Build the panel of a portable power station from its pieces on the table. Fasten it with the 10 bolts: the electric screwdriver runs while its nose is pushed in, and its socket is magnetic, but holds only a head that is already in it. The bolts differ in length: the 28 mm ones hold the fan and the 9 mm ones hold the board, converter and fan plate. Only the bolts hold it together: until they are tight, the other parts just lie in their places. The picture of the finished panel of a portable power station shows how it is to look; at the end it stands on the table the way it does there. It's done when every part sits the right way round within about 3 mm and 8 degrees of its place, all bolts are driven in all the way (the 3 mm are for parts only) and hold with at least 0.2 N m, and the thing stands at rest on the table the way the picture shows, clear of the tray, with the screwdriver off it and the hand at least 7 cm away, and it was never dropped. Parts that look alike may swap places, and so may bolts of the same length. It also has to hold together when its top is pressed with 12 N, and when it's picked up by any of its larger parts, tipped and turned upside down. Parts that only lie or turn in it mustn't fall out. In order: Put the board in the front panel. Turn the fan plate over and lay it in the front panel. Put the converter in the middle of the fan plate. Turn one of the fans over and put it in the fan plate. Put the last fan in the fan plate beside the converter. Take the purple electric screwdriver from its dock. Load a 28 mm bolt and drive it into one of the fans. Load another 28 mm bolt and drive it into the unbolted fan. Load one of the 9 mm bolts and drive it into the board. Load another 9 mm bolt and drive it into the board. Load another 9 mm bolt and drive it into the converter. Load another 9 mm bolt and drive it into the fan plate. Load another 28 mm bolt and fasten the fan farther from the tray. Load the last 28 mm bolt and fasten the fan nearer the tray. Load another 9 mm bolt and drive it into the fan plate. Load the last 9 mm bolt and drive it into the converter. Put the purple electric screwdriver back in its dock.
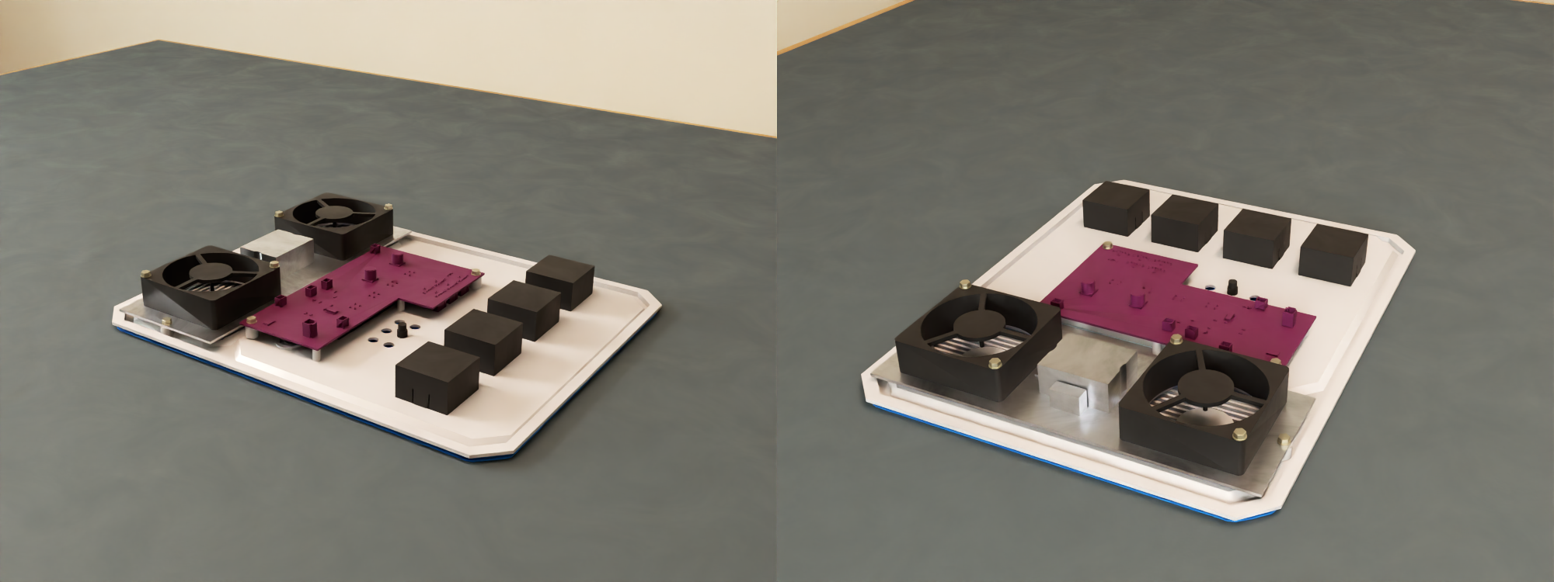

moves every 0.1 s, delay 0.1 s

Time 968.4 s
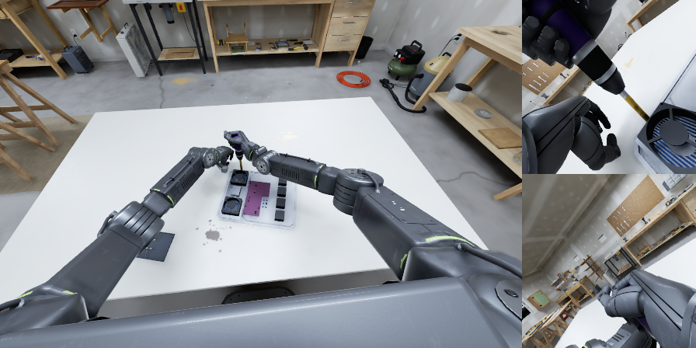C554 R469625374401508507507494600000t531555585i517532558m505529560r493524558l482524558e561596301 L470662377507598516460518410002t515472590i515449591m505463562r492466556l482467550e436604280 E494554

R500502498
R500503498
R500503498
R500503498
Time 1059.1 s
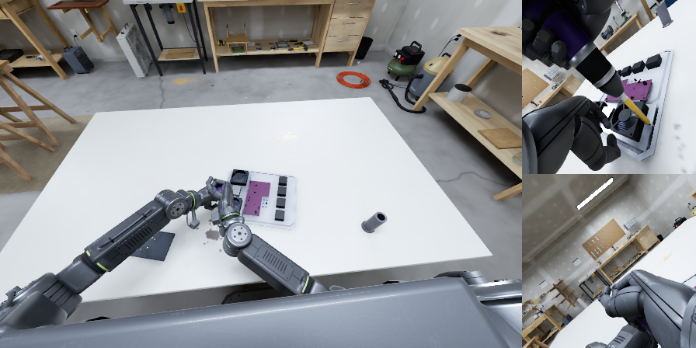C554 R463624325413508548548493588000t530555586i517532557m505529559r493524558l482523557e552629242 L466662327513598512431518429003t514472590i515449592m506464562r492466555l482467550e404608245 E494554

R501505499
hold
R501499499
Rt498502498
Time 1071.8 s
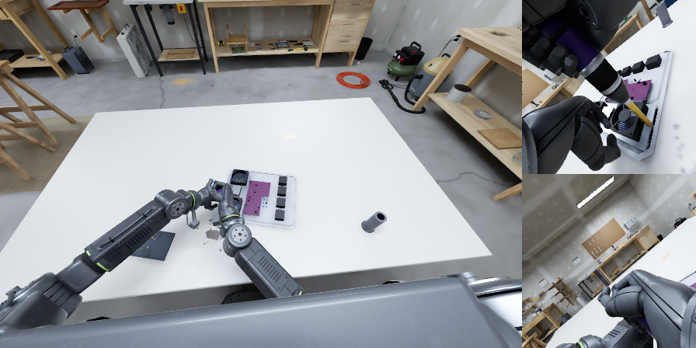C554 R463628325413510548547493588000t530555587i517532557m504530559r493524557l483523557e544628233 L466662327513598512431518429003t514472590i515449592m506464562r492466555l482467550e404608245 E494554

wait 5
Rr499511487
Rt498502499
hold
hold
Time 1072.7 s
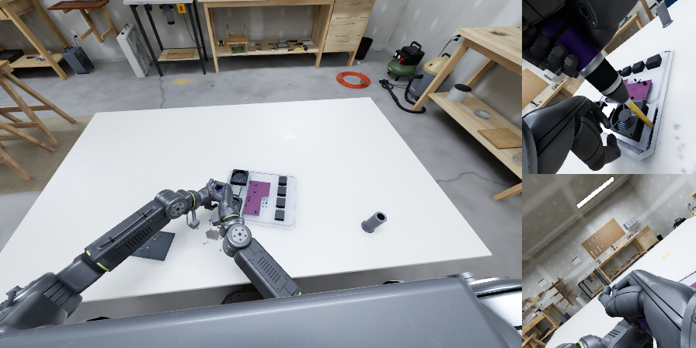C554 R463628325413510548548493588000t530555585i517532557m505530559r493524558l483523557e543628232 L466662327513598512431518429003t514472590i515449592m506464562r492466555l482467550e404608245 E494554

hold
hold
hold
hold
hold
hold
hold
Rt499502499
hold
hold
Rr498511486l499511480
hold
Ri499506488
hold
Rr499511486
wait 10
Rm499508484
hold
hold
hold
hold
hold
hold
hold
Rm500508484
hold
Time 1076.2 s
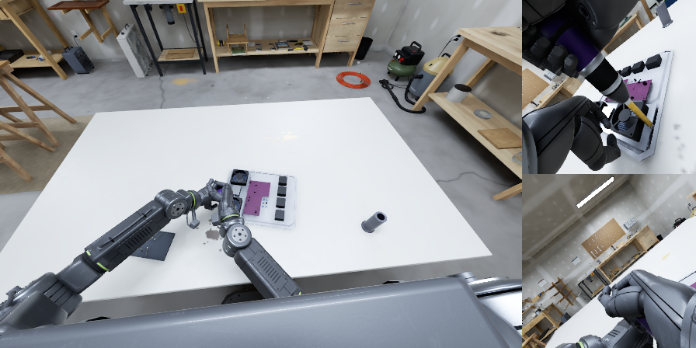C554 R463628325413510548548493588000t530555585i517532557m504530559r493524558l483523557e543628232 L466662327513598512431518429003t514472590i515449592m506464562r492466555l482467550e404608245 E494554

Rr498511485
hold
Rt499501499
hold
hold
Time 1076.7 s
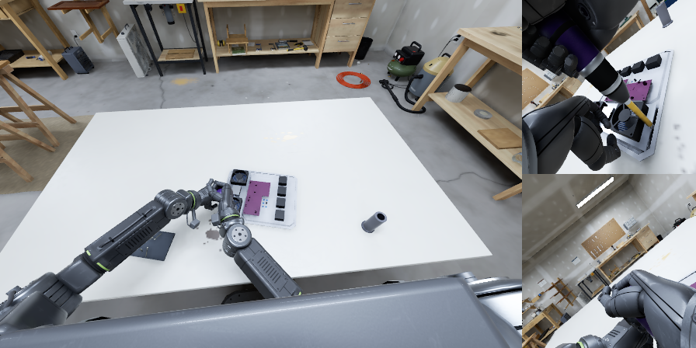C554 R463628325413510548548493588000t530555585i517532557m505530559r493524557l483523557e543628232 L466662327513598512431518429003t514472590i515449592m506464562r492466555l482467550e404608245 E494554

hold
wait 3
R503499499t499502500 L498497498500498500500
R503493499e507502506 L493491496499495501500
R503483499e513503512 L485489492498491501500
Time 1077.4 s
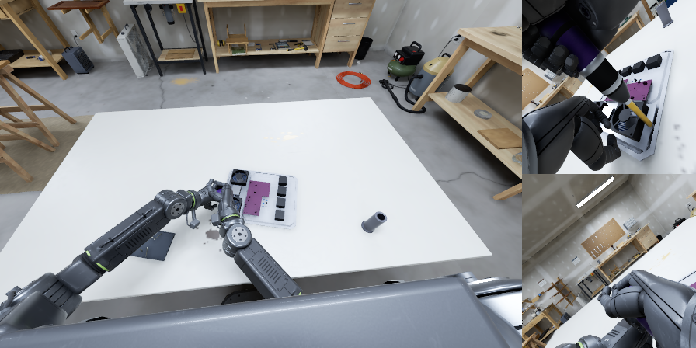C554 R463627325413510548548493588000t530554586i517532557m505530559r493524557l483523557e543628232 L465661327513598512432518429003t514472590i515449592m506464562r492466555l482467550e404608245 E494554

R503471498e518504521 L477493487496485502500
R503464493500502502500r499511486e517503521 L469499483495481503500
R504468483500504501500t498503498e515502512 L464505480494477503500
R505477477499506501500e511501502 L461506479494476503500
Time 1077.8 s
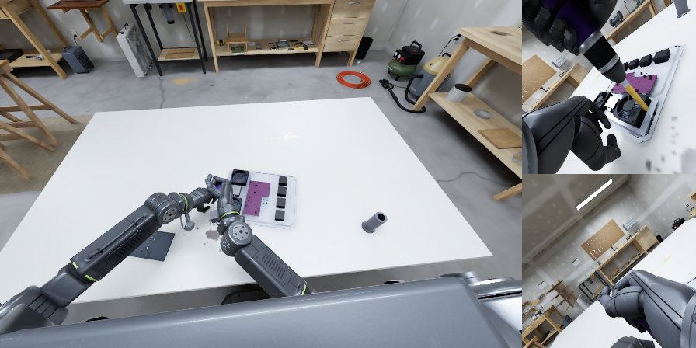C554 R464619324413508549549494587000t530554586i517532557m505530559r493524557l482523557e547629236 L458660323509599510443513419003t514472590i515449592m506464562r492466555l482467550e401607239 E494554

R506487475500507501500e508500495 L460507479494475503500
R506494480500506501500 L459507479494475504500
R504497487500504501500 L459507479495475504500
L459507479495474502500
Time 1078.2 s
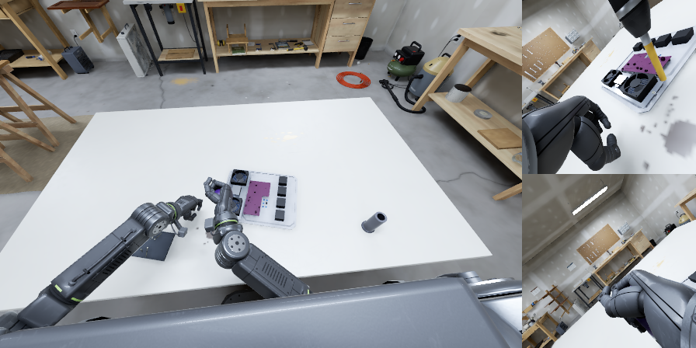C554 R465615318417508555555495584000t530555586i517532557m505530559r493524557l482523557e551629236 L445662316505600505466506406003t514472590i515449592m506464562r492466555l482467550e399607230 E494554

L458505479496474500500
L458504478497474498500
Ri500506488 L458502478498475496500
Rl498511481 L458501477499475494500
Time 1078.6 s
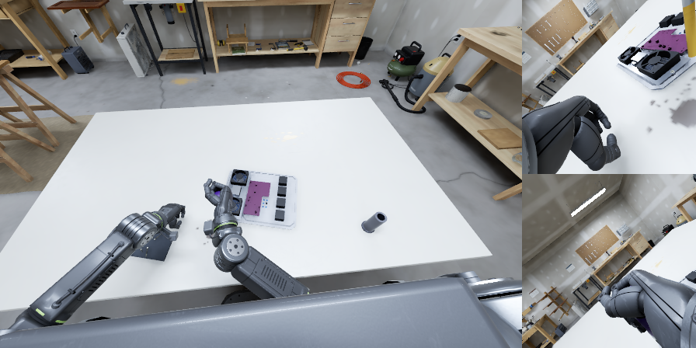C554 R465615317417507556556495583000t530555586i517532557m505530559r493524557l482523557e551629235 L432664310504600502493502400003t514472590i515449592m506464562r492466555l482467550e398606220 E494554

L458500477500475493500
L458500477501475492500
L459500477502476492500
Rl499511481 L459500478502476492500
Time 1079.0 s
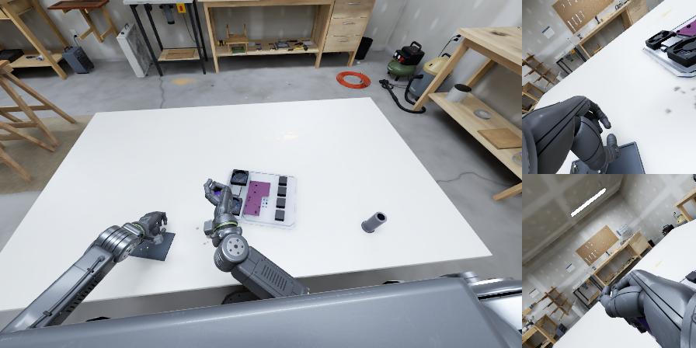C554 R466615317417507556556495583000t530555586i517532557m505530559r493524557l482523557e551629235 L419664303512599504519502402003t514472590i515449592m506464562r492466555l482467550e397602210 E494554

L460501478502476492500
L463504480502477493500
L468512482501480494500
L476518486501485495500
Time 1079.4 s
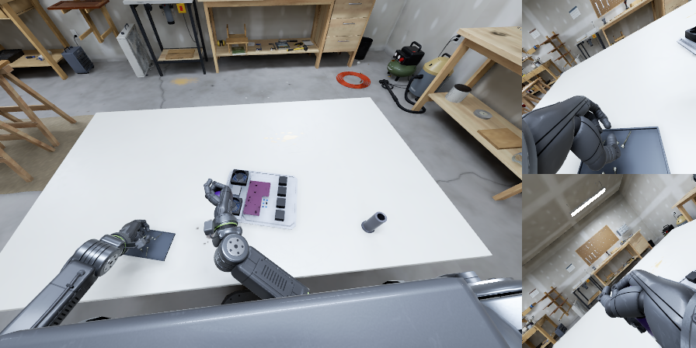C554 R466615317417507556556495583000t530555586i517532557m505530559r493524557l482523557e551629235 L408664297518598510542501409003t514472590i515449592m506464562r492466555l482467550e398600201 E494554

Rt499503498 L485521491
Rm499508484 L493518496
L498512498500498500500
hold
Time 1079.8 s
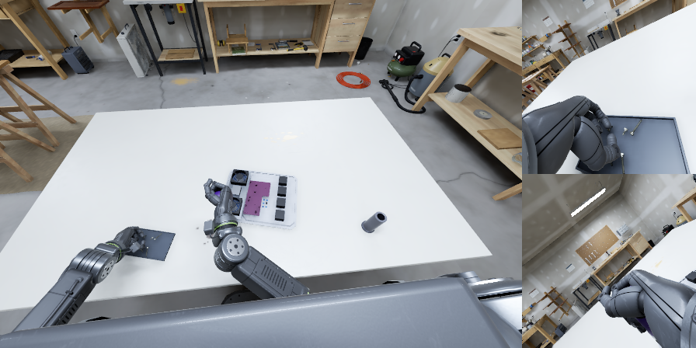C554 R466615317417507556556495583000t530555585i517532557m504530559r493524557l482523557e551629235 L403670295521597512551500414003t514472590i515449592m506464562r492466555l482467550e402602198 E494554

hold
Rr498511486l499512481
Ri500505488
Rm500508484l500512481
Rt499502498
hold
Rl499511481
hold
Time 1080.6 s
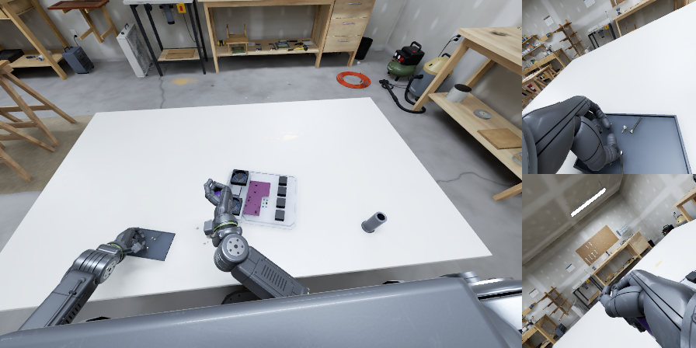C554 R466615317417507556556495583000t530555585i517532557m505530559r492524557l482523557e551629235 L402671295521597512552500415003t514472590i515449592m506464562r492466555l482467550e403603198 E494554

hold
hold
Rt499502500l498511481
Rr499511486
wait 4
Rl499512481
hold
hold
hold
Rl499511481
hold
hold
Rt498502498i501505488
hold
hold
Rr499511487
hold
hold
hold
Ri500506488
Rr498511486
hold
hold
L503500501
L507504504500498500500
Rt499502500 L511507507500497500500
L511509507
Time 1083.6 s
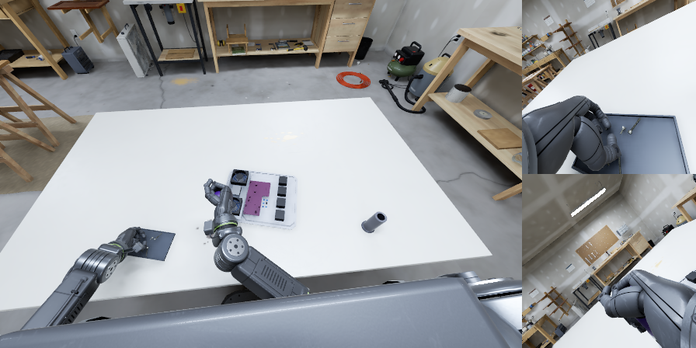C554 R466615317417507556556495583000t530555585i517532557m505530559r493524558l483523557e551629235 L403672295521597513553500415003t514472590i515449592m506464562r492466555l482467550e403604199 E494554

L509508505500498500500
Ri499506489 L506507503
Rl498511481 L504506501
Rt499503498 L502505500
